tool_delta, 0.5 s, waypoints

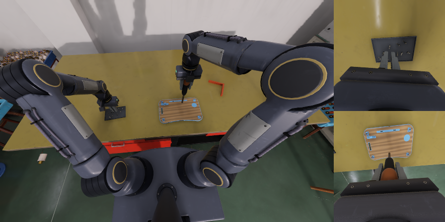R 98 440 409, 0 100 0, 100 0 9, 34. L -362 660 402, 1 100 -1, -100 1 -5, 8. Base. Camera 718, 0 86 51, 100 0 0

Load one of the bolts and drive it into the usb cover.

R500500499500500500490 L500499508500500521501 B500501500
